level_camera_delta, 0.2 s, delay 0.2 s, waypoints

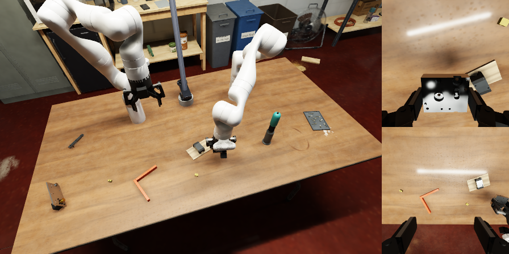R -198 531 570, 0 100 0, 96 0 26, 85. L 95 806 561, -2 97 24, -100 -1 -4, 65. Camera 923, -4 76 65, 100 5 0

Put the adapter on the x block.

R500500500 L475500520492533501490
